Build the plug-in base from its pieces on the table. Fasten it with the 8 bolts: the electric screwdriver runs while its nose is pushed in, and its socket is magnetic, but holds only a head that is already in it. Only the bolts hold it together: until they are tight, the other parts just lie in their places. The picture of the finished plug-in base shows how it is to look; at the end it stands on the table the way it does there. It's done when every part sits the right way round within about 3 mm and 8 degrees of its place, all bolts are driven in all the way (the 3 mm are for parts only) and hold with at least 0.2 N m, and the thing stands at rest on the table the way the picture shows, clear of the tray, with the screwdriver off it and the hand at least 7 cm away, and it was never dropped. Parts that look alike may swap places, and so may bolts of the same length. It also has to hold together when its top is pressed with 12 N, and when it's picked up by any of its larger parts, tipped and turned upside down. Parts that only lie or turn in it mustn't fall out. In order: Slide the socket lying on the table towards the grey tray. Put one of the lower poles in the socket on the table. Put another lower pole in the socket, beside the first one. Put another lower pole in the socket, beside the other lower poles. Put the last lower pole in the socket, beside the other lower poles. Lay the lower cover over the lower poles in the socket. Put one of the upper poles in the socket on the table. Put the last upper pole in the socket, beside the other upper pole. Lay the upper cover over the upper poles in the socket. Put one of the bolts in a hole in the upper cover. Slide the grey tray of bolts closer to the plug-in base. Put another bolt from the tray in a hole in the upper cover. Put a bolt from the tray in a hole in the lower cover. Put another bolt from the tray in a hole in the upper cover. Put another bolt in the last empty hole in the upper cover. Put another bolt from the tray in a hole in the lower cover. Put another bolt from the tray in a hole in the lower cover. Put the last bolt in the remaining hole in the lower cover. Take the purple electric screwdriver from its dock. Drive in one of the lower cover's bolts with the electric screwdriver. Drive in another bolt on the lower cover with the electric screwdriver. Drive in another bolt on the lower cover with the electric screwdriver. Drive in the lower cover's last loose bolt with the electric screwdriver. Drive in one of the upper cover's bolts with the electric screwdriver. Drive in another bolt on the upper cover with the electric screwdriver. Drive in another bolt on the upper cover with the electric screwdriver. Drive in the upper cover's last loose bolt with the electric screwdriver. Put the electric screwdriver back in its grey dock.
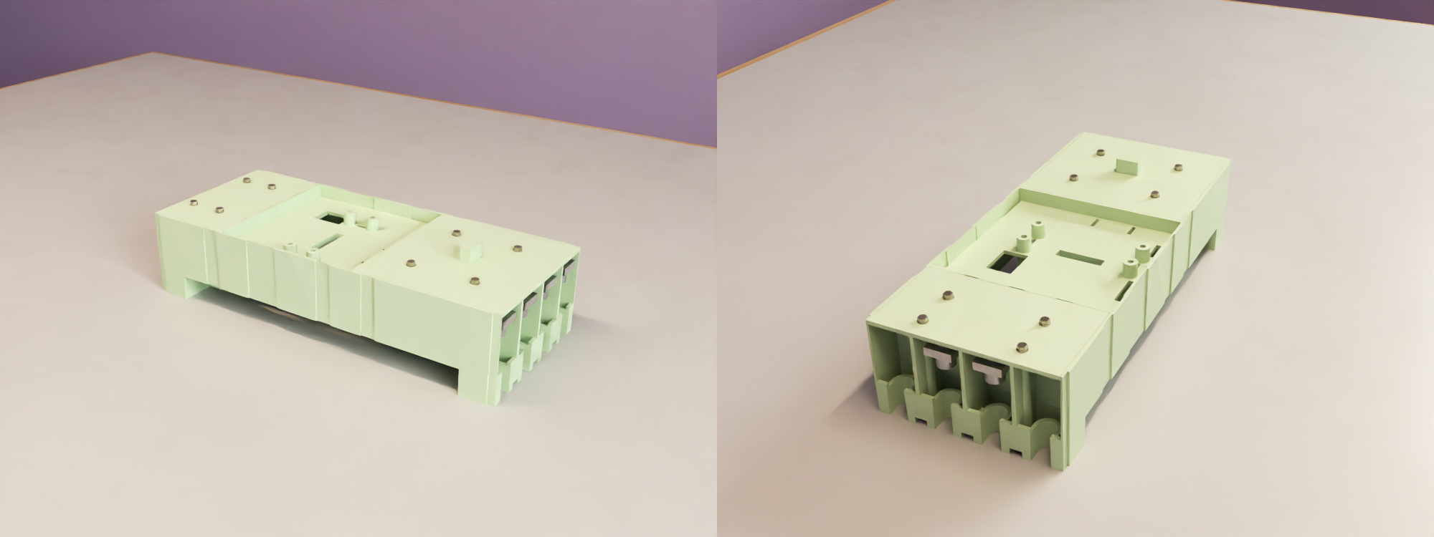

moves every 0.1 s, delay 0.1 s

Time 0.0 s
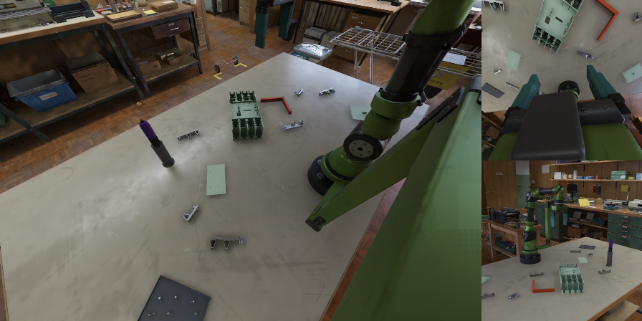C556 R527546385500600500570500571094e579504330

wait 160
R500500500500500500494
R499502501
R498504501500501500471
R497508502500503500500
R495511503500504500467
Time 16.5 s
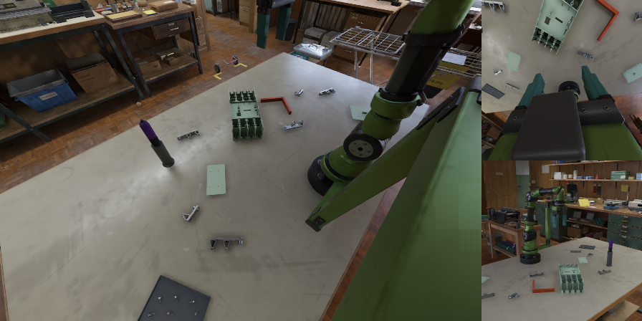C556 R526547386500600500571500570069e579504330

R494513505500505500500
R493513505500505500475
R492516506500506500500
R491521507500508500500
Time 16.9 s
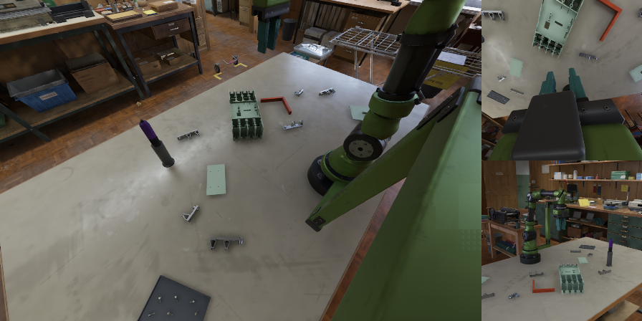C556 R523553387500600500576500564026e577504332

R489528509500510500500
R486535511500512500500
R484539513500514500500
R484541513500515500500
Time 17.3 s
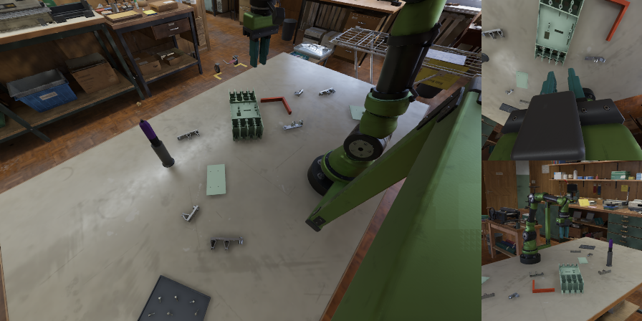C556 R518566392500600500586500551026e573506336

R483541514501514501500
R482540514501514501500
R481539513500515500500
R481539512500514500500
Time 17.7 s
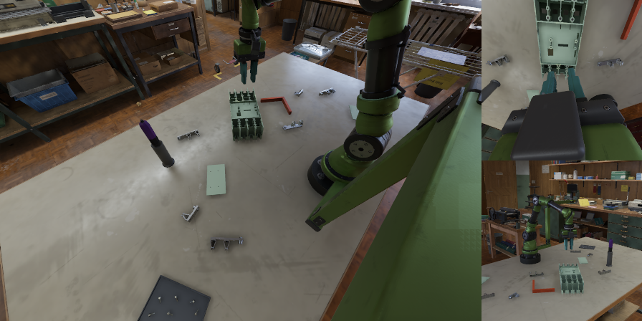C556 R510584398500600500595500530026e565510343

R483538511501513501500
R485536510501512501500
R490533508500508500500
R495530504500504500500
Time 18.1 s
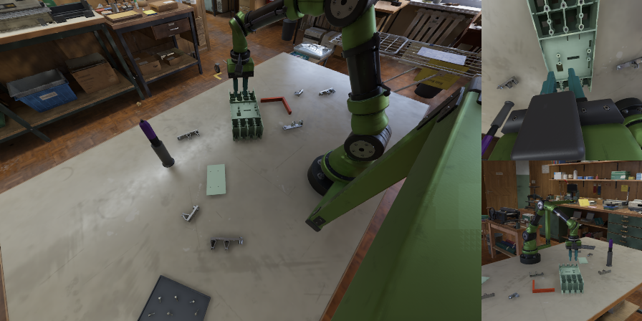C556 R503601402500600500599500512026e556517349

R498522501
R499513500
R500506500
hold
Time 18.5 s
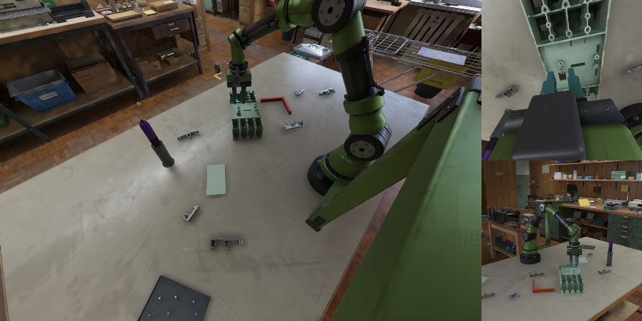C556 R502609403500600500600500510026e552520352

hold
hold
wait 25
R500503500
R500507500
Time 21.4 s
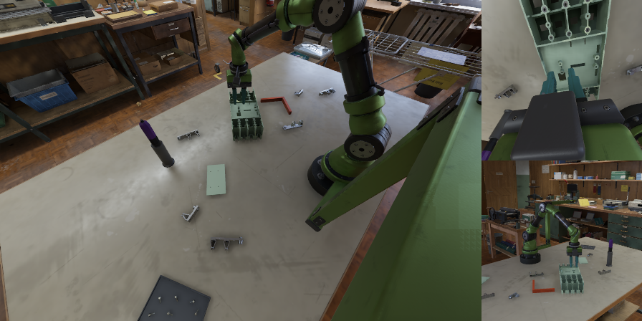C556 R502609403500600500600500510026e552520352

R499512500
R499515500
R500516500
R500514500
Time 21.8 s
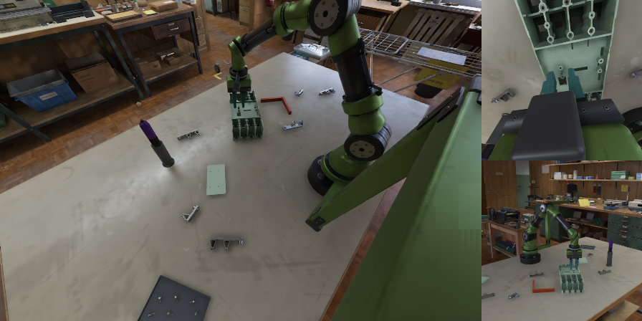C556 R502615403500600500600500510026e551522353

R500510500
R500507500
hold
hold
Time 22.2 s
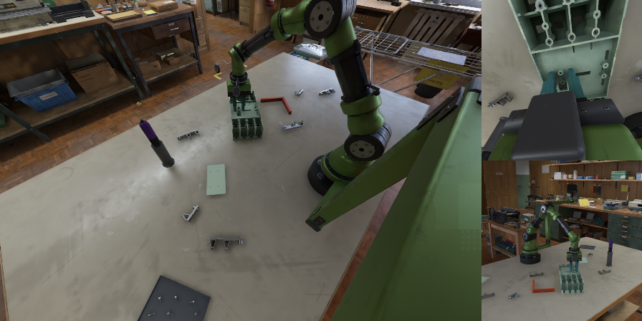C556 R502619403500600500600500510026e550523355

R500500500500501500474
hold
R500500500500500500500
hold
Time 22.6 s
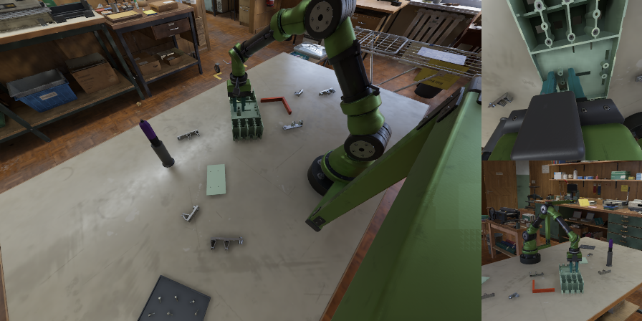C556 R502619403500600500600500509021e549523355

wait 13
R500500499
R500500497
R499500493
R499500489
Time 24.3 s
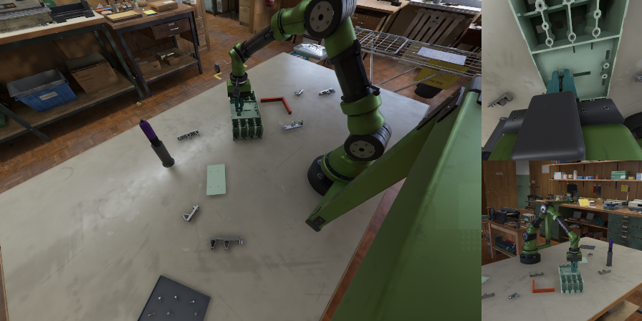C556 R502619403500600500600500510010e550523355

R498500484
R497500481
R496500478
R496500478
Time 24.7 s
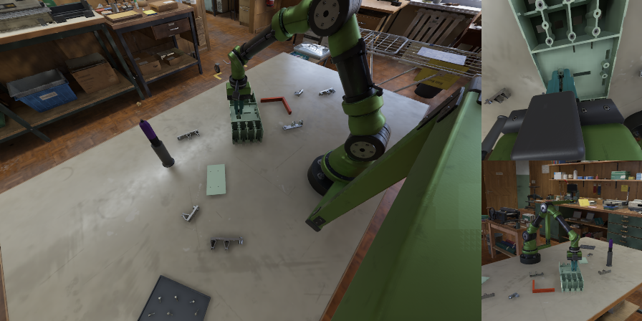C556 R502619397500600501600500509010e550521352

R496500478
R496499478
R497499480
R497498483
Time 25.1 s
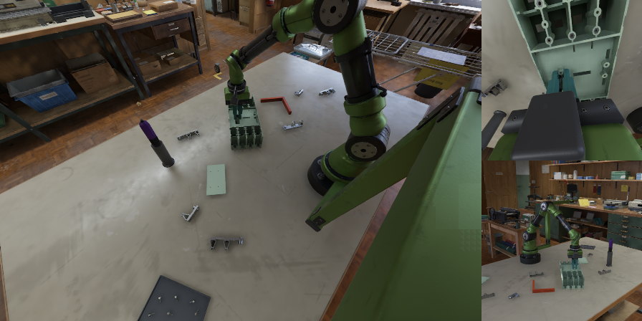C556 R500619389500600500600500509010e550519348

R498498487
R498498492
R499499495
hold
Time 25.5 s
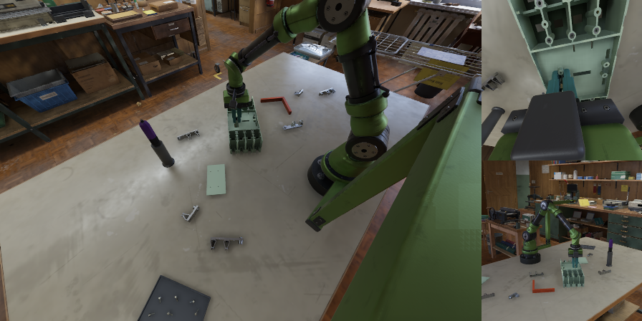C556 R500619384500600500600500509010e551517345

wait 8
R500498500500500500514
R500498500500500500512
hold
hold
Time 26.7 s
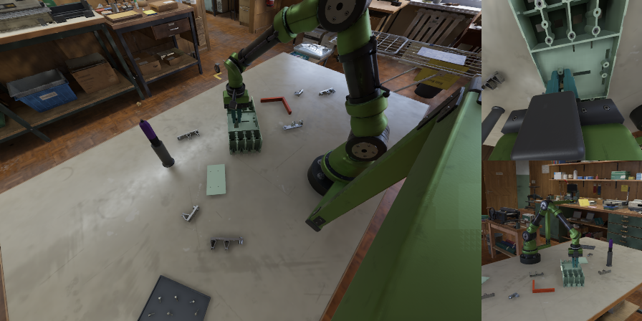C556 R500619383500600500600500509020e551517345

hold
hold
R500499500
R500495500
R500489500
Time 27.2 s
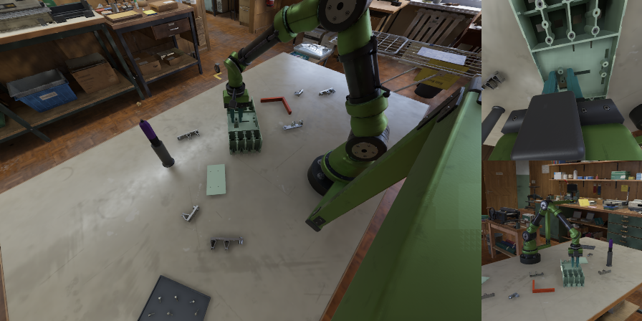C556 R500618383500600500600500509022e551517345

R500482500
R500479500
R500483500
R500490500
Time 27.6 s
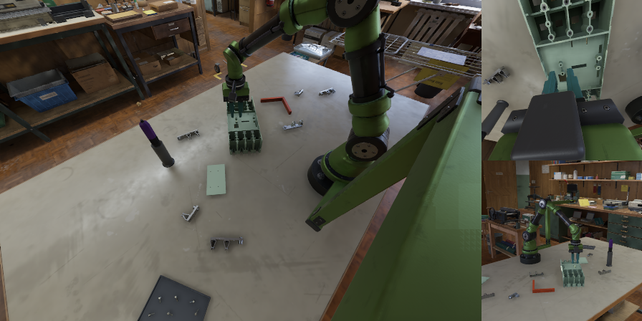C556 R500610383500600500600500509022e554515343

R500496500
hold
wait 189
R501499500500501500505
R506496500501503499500
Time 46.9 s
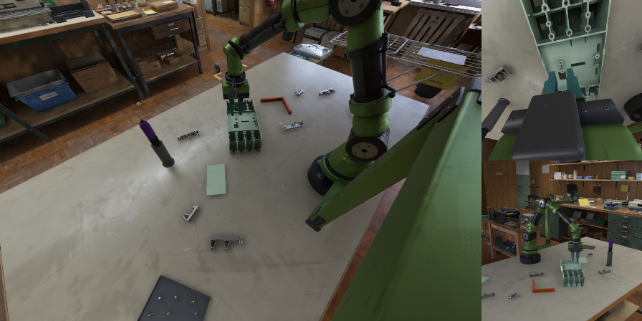C556 R500609383500600500600500509022e554514342

R513492500502506497520
R521487501504510496500
R528484501505513495500
R531483501506515494500
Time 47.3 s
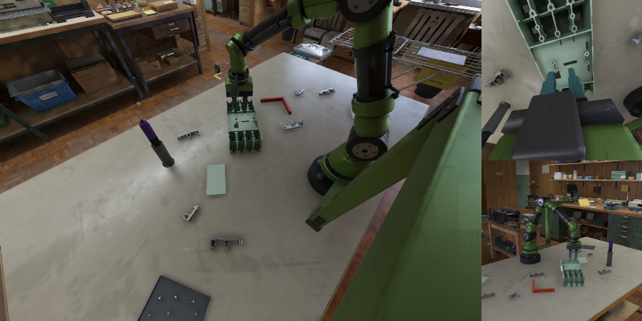C556 R505605384504600503600496500034e558512339

R532484501507516494500
R531487500506516494500
R530490500506516495500
R529492500507516496500
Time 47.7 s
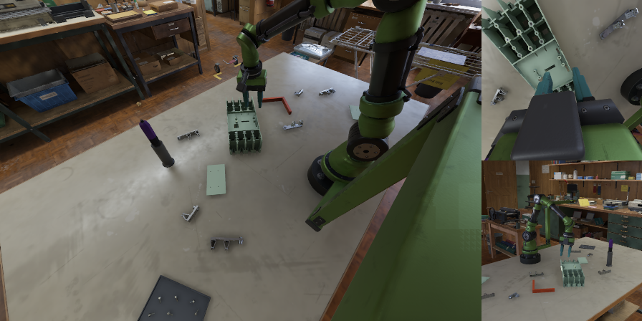C556 R519599384513599511597489476042e565508333

R528494500507516496500
R527497500506517496500
R527499500505517496500
R526501500505516497500
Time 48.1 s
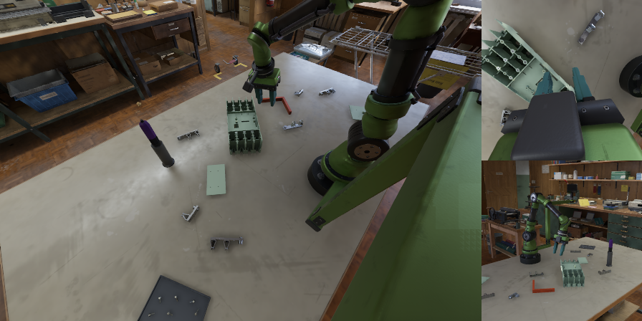C556 R531596384522596516587488452042e571505330

R524503501506516498500
R522505503506517498500
R521508503505517498500
R521511503505517498500
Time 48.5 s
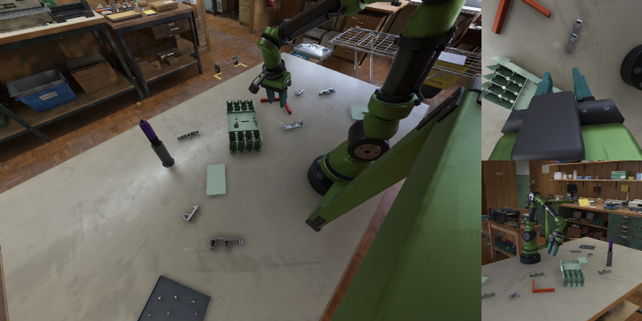C556 R542597384530594517571490430042e574504329

R521513503505517499500
R521515504504517499500
R520517504504517499500
R519520504504517499500
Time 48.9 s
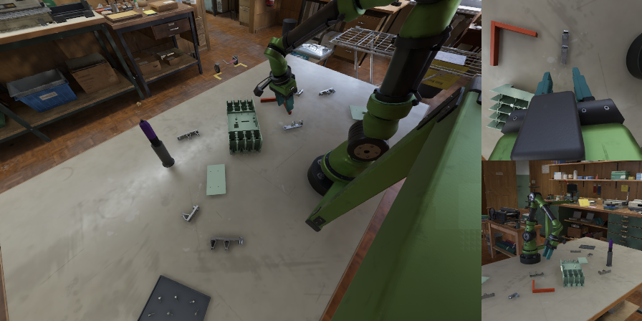C556 R551603386536592515550494414042e573505330

R518522503504516499500
R514524502503512499500
R509524501502507500500
R504518500501503500500
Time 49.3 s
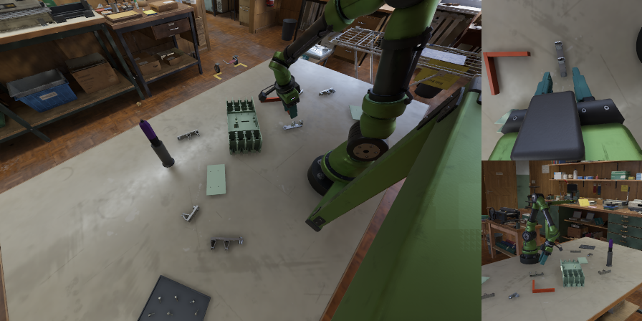C556 R559612387541591511529499404042e567507334

R501511500501501500500
R500506500
hold
hold
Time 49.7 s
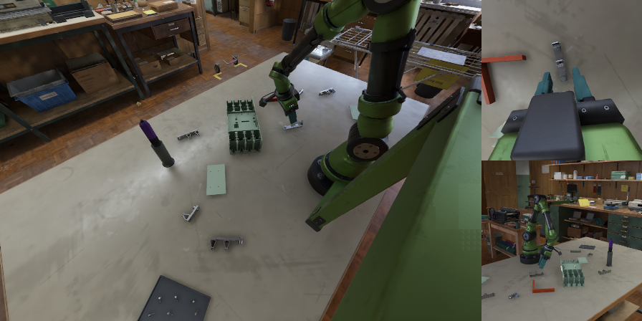C556 R560618387541591511526500403042e564509336

hold
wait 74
R501503500
R501507500500499500500
R502514501500498500500
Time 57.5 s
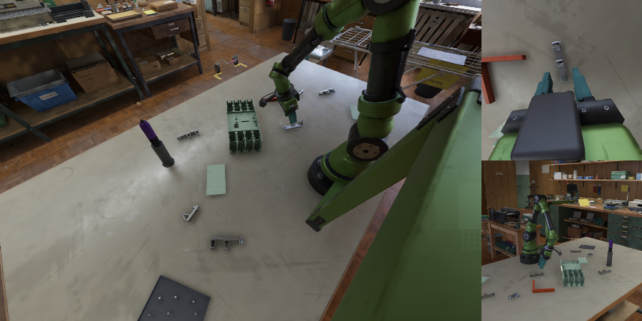C556 R560619387541591511526500404042e564509336

R502520502500497500500
R502522502
R502521502500498500500
R501517501
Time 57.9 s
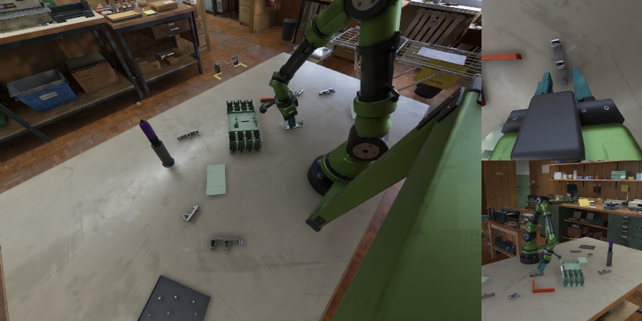C556 R561626388541591512529500404042e558512340

R500512500
R500507500
R500503500
hold
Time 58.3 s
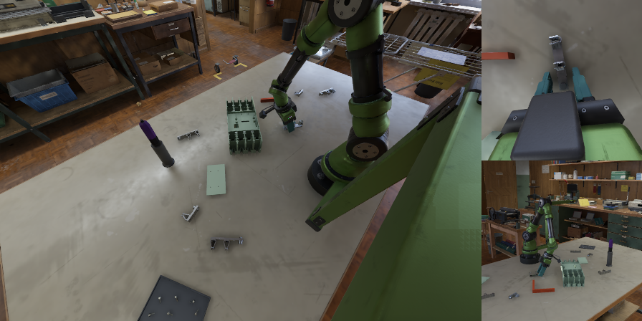C556 R561632388540591513531500405042e554514343

hold
R500500500500500500460
R500500500500500500460
R500500500500500500460
hold
R500500500500500500474
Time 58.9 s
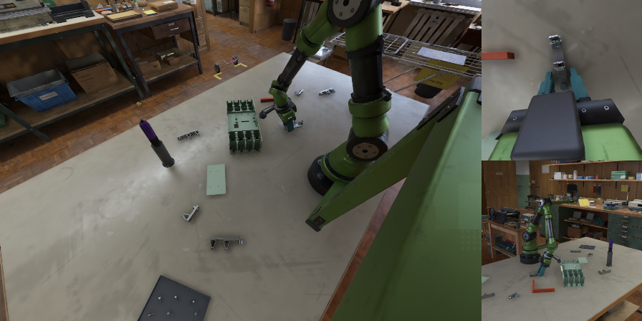C556 R561632388540591513531500405027e554515343

hold
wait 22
R500499500
R500495500
R499489500
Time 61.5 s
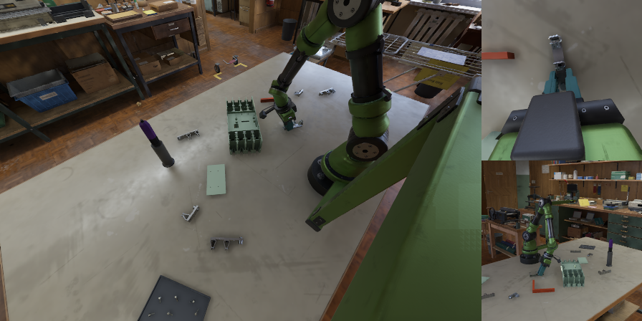C556 R561632388540591513531500405019e554515343

R498480500499499501500
R497472500497498502500
R494467500495496504500
R490465499492494507500
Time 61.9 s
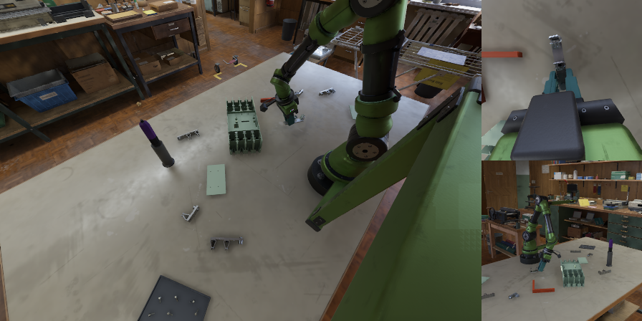C556 R560622388538592511533498406019e561510339

R486464498490493509500
R485464497489492510500
R485467496489492510500
R485471496490491510500
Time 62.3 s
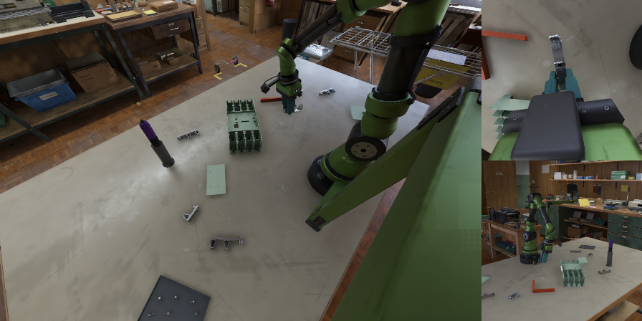C556 R554607387523597501544490411019e573505334

R485474496490491511500
R485475497490491511500
R484477496490491511500
R483478495490491511500
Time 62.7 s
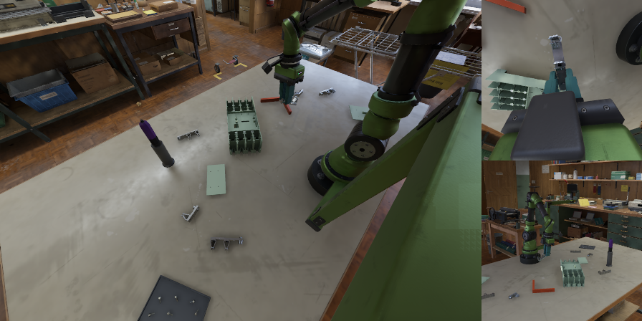C556 R548595385508599488558485420019e578504332

R483480495490491510500
R484482495490492510500
R484484495490492511500
R484486494490491511500
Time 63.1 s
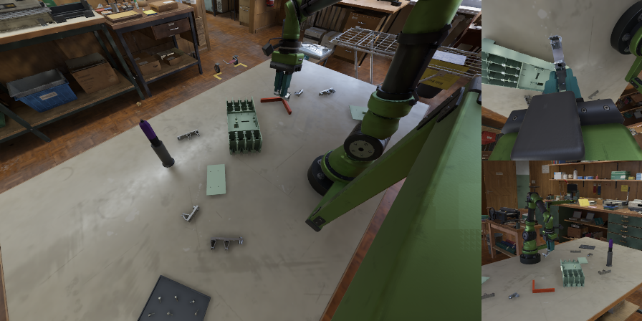C556 R540586383495596473570484430019e578505333

R484488493490491510500
R485491494490492510500
R484494494490492510500
R484496493489492509500
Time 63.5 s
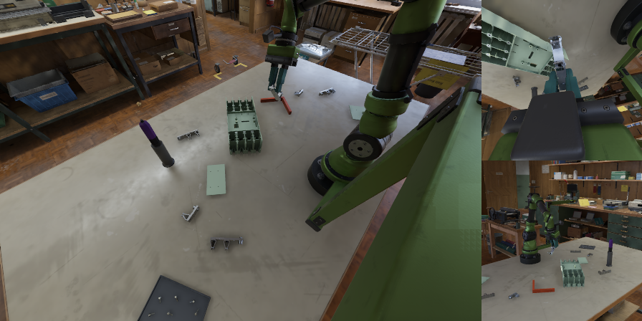C556 R533582380484589458581487442019e575506338

R484499492489491509500
R484502492489492510500
R484505492489492509500
R483508492488492509500
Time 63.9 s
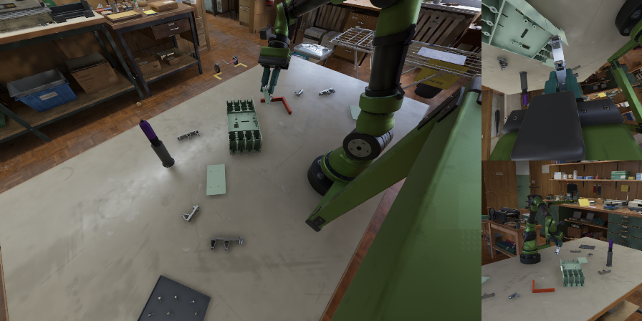C556 R526582377479578441589490455019e570509344

R483512492488492509500
R484517492488492509500
R485521492488493509500
R487523492489494507500
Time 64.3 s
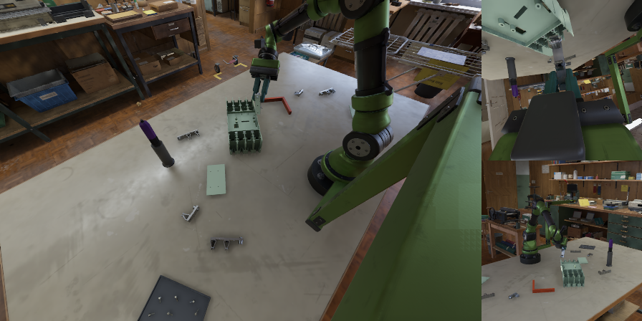C556 R519588373478563425595496469019e564515354

R491523494492496505500
R495521496495497504500
R498515498
R499508500
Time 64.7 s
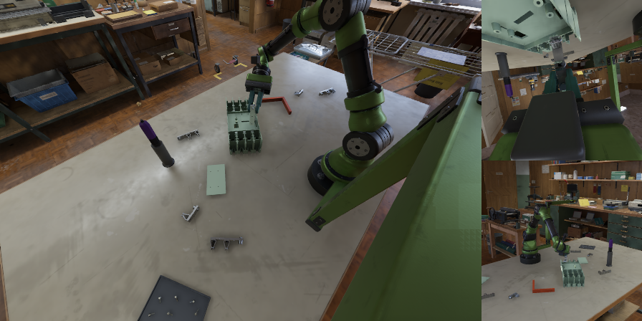C556 R515598371478552417597500475019e560523363

R500503500
hold
hold
hold
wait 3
